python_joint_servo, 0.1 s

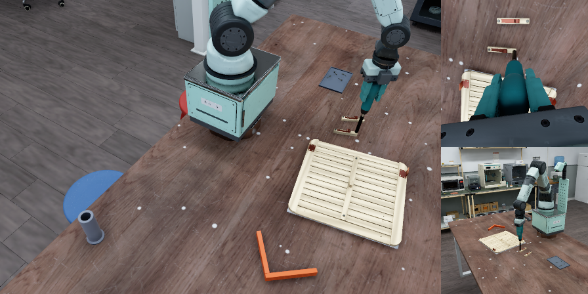R joints -38 36 -14 113 15 32 70, 394 172 175, 0 -1 -100, 82 57 0, 34. Camera 485 -836 903, -37 57 -73, 84 54 0
arm.servo_j([-0.665, 0.634, -0.239, 1.975, 0.256, 0.562, 1.223])
arm.gripper.move(0.034)

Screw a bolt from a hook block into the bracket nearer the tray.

arm.servo_j([-0.663, 0.637, -0.237, 1.975, 0.258, 0.560, 1.222])
arm.gripper.move(0.000)
